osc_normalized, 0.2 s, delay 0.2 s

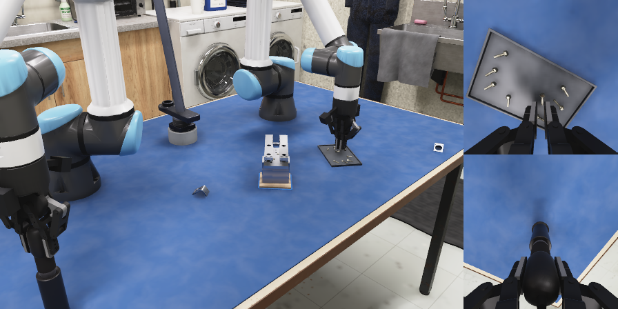R 502 -632 177, 0 0 -100, 87 50 0, 35. L 433 311 38, 0 0 -100, -99 13 0, 9. Camera 1120 -760 592, -68 59 -44, 66 75 -1

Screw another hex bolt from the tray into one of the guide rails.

[0.000, 0.000, 0.000, 0.000, 0.000, 0.000, 0.42, -0.009, 0.001, -0.008, 0.000, 0.000, 0.000, 0.78]
